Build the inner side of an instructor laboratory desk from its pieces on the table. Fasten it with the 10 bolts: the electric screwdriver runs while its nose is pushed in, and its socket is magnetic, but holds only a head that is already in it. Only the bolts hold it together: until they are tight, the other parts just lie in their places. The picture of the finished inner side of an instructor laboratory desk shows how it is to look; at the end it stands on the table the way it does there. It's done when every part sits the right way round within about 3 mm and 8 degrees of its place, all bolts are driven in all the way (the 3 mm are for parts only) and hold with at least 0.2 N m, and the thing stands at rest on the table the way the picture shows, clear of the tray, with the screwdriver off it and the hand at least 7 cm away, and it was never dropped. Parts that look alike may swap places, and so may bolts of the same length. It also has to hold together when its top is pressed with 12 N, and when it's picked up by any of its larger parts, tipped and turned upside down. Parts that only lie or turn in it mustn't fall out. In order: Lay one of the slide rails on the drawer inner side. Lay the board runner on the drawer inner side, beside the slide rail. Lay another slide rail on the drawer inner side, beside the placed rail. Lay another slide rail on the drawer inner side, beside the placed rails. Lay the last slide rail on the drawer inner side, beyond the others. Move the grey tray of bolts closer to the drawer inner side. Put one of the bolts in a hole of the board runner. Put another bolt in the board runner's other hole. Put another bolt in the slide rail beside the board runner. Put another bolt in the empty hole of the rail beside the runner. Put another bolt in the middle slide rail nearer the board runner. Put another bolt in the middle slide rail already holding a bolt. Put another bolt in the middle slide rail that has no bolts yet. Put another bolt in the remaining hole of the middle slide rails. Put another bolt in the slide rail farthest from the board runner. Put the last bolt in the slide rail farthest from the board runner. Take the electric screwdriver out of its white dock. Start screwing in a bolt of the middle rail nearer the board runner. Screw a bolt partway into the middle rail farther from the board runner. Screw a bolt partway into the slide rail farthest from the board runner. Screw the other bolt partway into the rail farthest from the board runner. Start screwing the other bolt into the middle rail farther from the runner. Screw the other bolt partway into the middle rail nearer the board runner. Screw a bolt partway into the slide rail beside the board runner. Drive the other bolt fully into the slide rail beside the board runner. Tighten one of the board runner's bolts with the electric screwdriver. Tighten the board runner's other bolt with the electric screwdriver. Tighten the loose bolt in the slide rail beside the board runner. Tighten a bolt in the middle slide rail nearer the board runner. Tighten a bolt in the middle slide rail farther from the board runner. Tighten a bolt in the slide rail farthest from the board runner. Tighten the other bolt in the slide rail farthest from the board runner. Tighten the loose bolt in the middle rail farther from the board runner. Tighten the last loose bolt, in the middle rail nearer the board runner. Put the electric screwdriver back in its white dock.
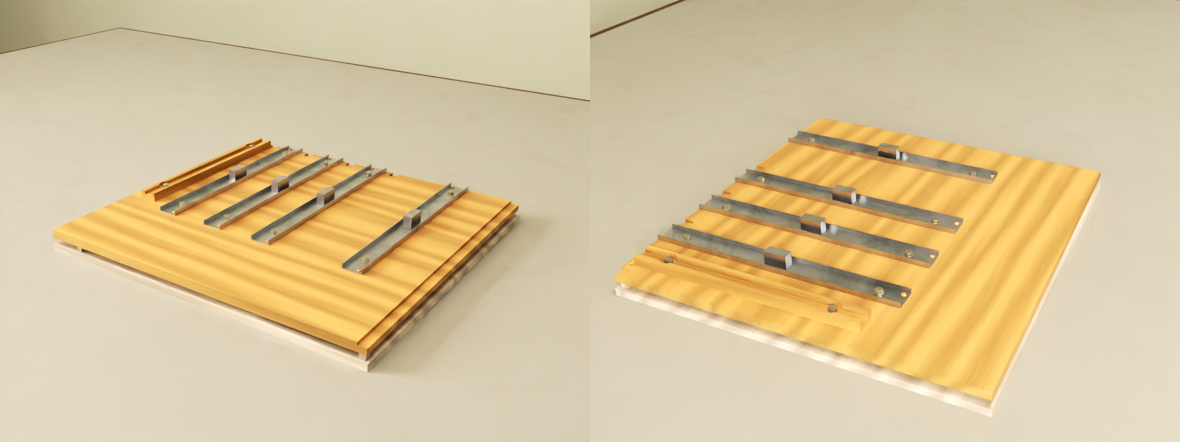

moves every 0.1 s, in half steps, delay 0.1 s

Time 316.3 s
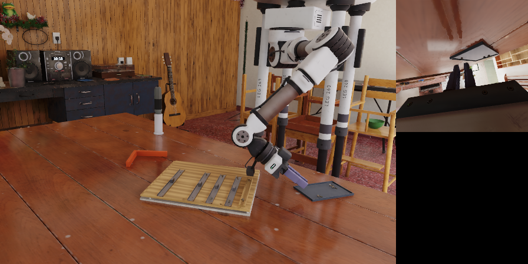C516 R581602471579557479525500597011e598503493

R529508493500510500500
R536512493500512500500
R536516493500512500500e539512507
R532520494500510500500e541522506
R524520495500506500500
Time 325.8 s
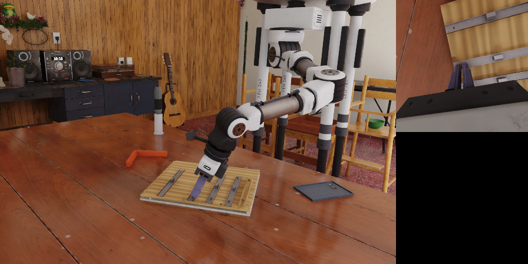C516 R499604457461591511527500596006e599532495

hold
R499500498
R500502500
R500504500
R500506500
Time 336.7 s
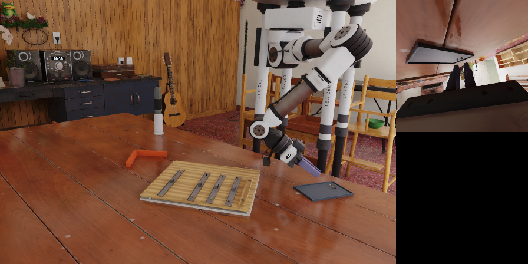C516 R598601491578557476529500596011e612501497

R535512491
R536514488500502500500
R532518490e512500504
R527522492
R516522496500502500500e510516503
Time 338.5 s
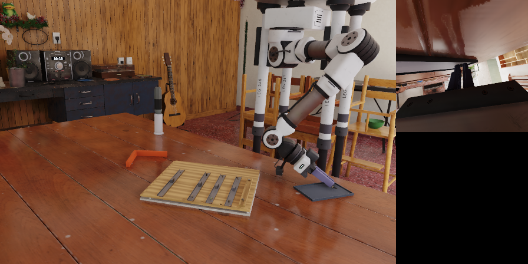C516 R608608488578557475531500595006e619504498

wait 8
R500500500
R500484500
R497462499
R481442501502500506500
R458432503503498514500
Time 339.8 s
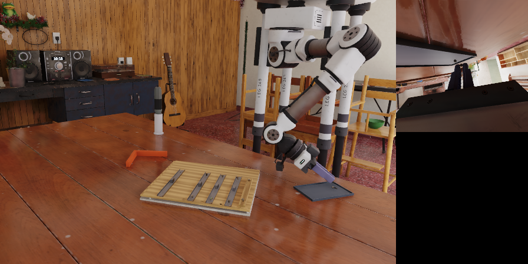C516 R608603488578558475531500595006e620501499

R432446507506498521500
R409470509509498529500
R395492510511500534500e493494498
R393500511511500534500
R391506512509498535500
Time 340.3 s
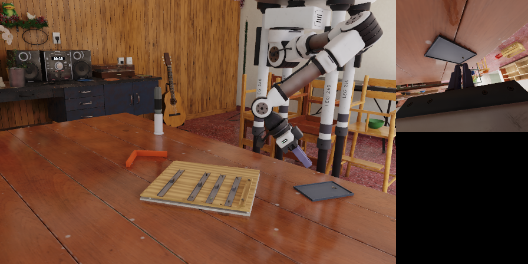C516 R584593491560578481530500595006e620492501

R388508511510498537500
R388506509510500537500e490524491
R388504509512500536500
R387504511510498537500
R387504511510498537500
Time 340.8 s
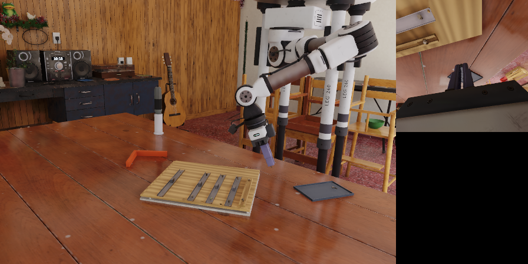C516 R554595494532594490529500596006e617500498

R388504511510500537500e483536489
R388502511510500537500
R389502512510498537500
R389504512510498537500
R389502512510498537500e476546492
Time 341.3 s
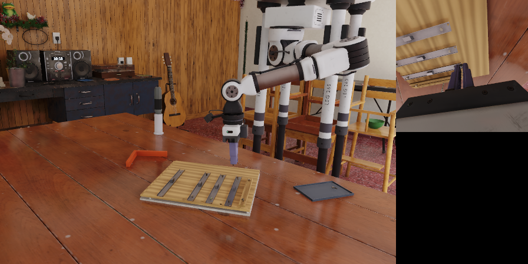C516 R525595498500600500528500596006e612511496

R388502511510500537500
R388500511507500536500
R392500509507498536500e469550497
R403506509508498531500
R417512508506500528500
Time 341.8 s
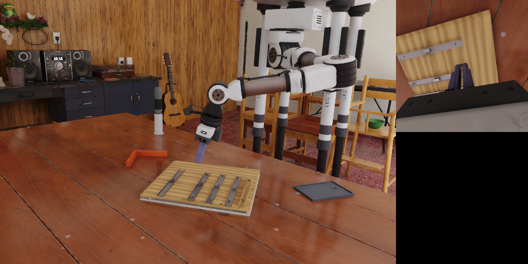C516 R497595501470595508527500596006e604523495

R444524504503500520500
R468530501502500512500
R487524501
R496512501
hold
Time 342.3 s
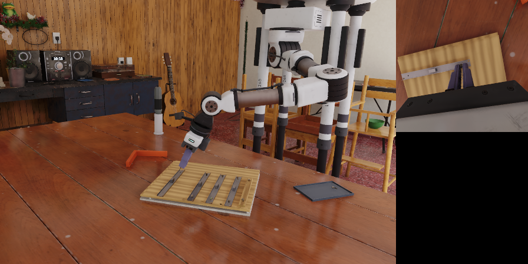C516 R489600502461592511527500596006e601531495

hold
hold
R500500500
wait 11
R500506500
R498512501
R498514501e497502499
R498510501
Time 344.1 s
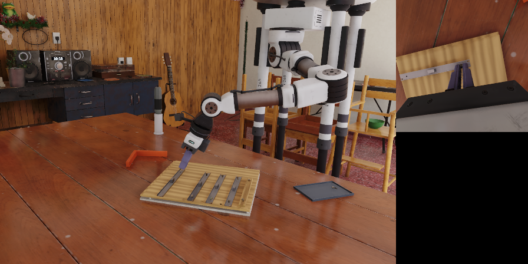C516 R489602502461592511527500596006e600532495

R500506500
R500504500
R500504500
R499504498
R500504500
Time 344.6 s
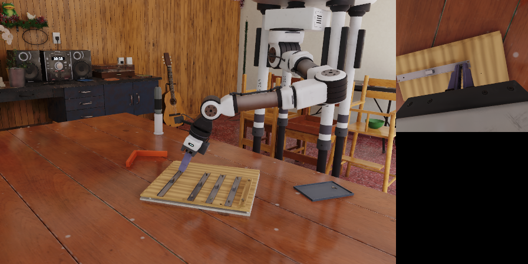C516 R489604502461592511527500596006e600532495

R500504500
hold
hold
hold
hold
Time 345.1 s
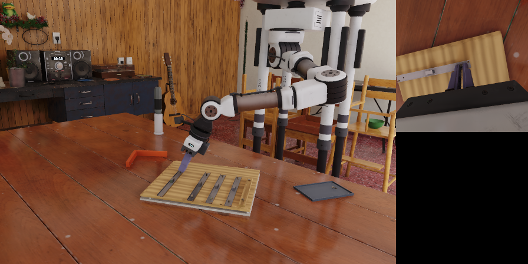C516 R489604502461591511527500596006e600533495

hold
hold
hold
hold
R500502500
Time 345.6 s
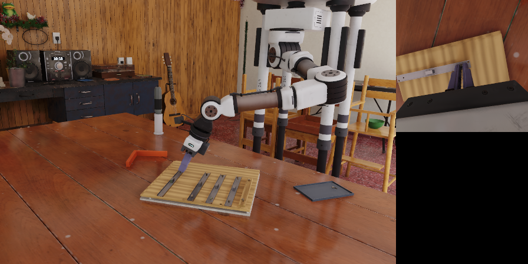C516 R489604502461591511527500596006e600533495

R500498500
hold
R500496500
R502498499
R502502499
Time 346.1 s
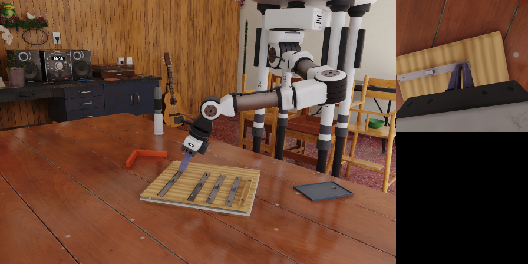C516 R489603502461592511527500596006e600532495

R500504500
R500506500
hold
R500504500
hold
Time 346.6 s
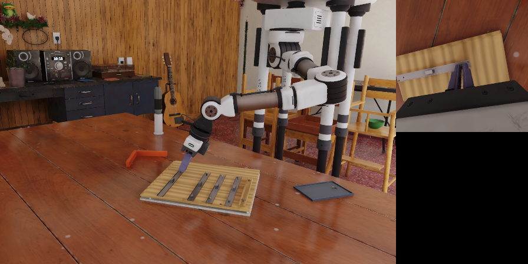C516 R489604502461591511527500596006e600533496

hold
hold
hold
hold
R500502500
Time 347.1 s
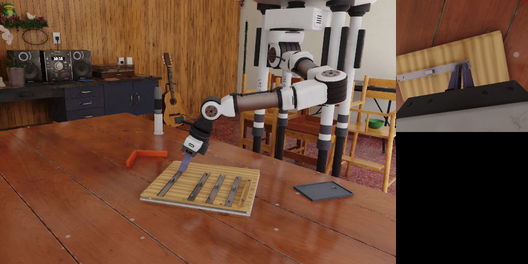C516 R489604502461591511527500596006e600533496

R500498500
R500496500
R501496502
R501500502
hold
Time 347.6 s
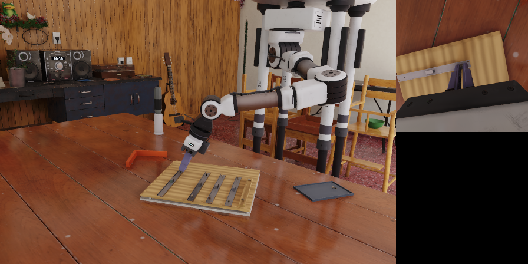C516 R489603502461592511527500596006e600533495

R500504500
R500504500
R500504500
R500504500
hold
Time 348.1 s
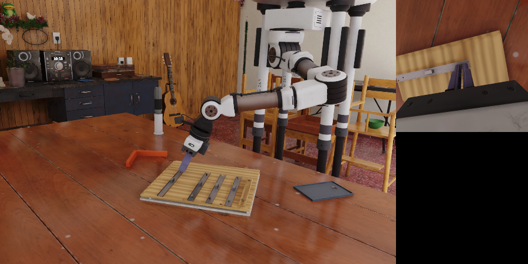C516 R489604502461591511527500596006e600533496

hold
hold
hold
hold
R500502500
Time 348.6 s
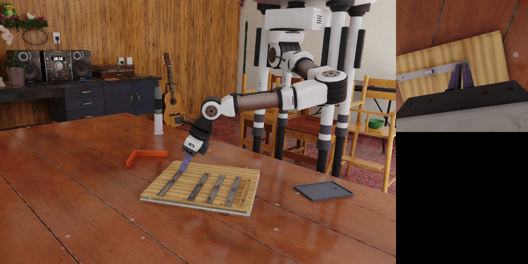C516 R489604502461591511527500596006e601533496

R500498500
R500496500
R499496498
hold
R502502499
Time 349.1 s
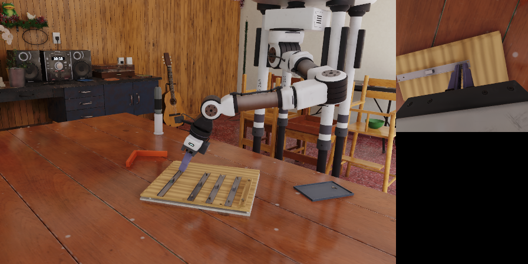C516 R489603502461592511527500596006e600533495

R502504499
R500506500
hold
hold
hold
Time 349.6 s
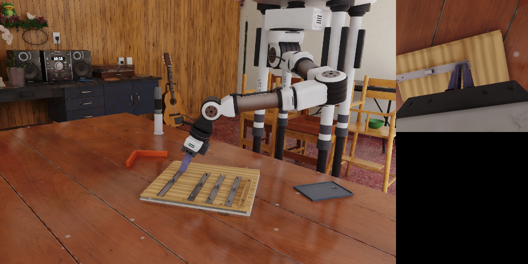C516 R489604502461592511527500596006e600533496

hold
hold
hold
R500500500500500500505
hold
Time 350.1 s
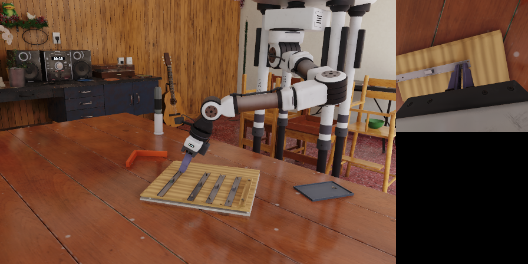C516 R489604502461592511527500596006e600533496

hold
hold
hold
hold
hold
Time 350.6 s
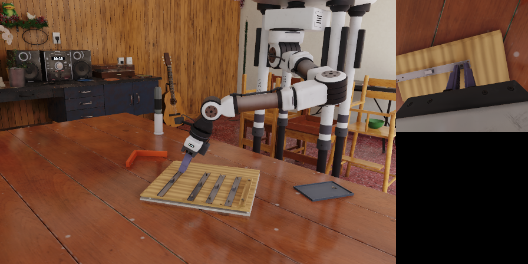C516 R489604502461592511527500596011e600533496

hold
hold
hold
hold
hold
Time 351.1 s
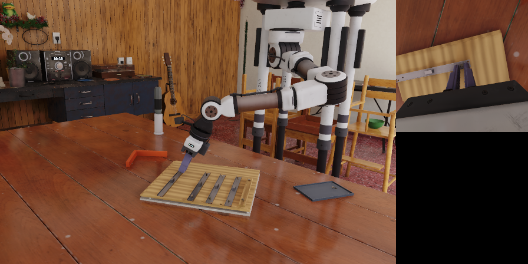C516 R489604502461592511527500596011e600533496

R502492499
R506472500e505476496
R525458497497500493500
R558458495495500481500
R586470491492502469500
R603484490492502462500
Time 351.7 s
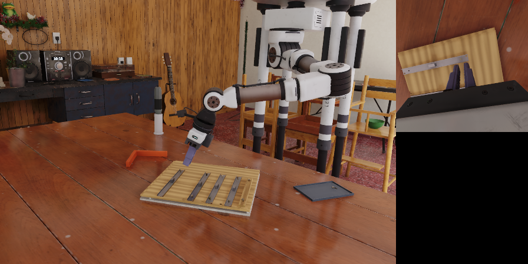C516 R495597501467594509527501596011e603526495

R610496490491502460500e522438500
R611500488489502461500
R610500486489504459500
R613498487489504459500
R613500489491502459500e513450506
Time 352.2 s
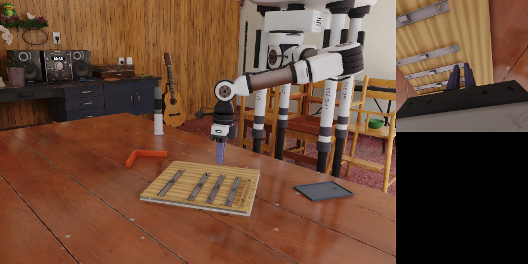C516 R525595497503600498530501595011e610509496

R613498489489502459500
R613498487489502459500
R615500486489502459500e509462507
R615498486489502461500
R613496487488502462500
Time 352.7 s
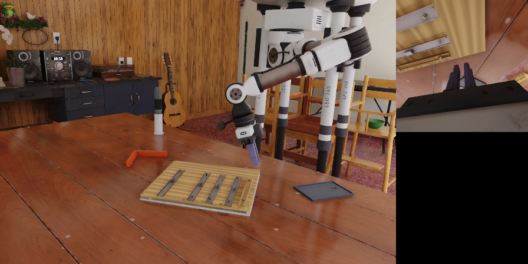C516 R552594494534593489531500595011e613500497

R611494488487504460500e500470506
R611494488487504460500
R608494486487502460500
R606498487488502462500
R596508489489502466500e494502496
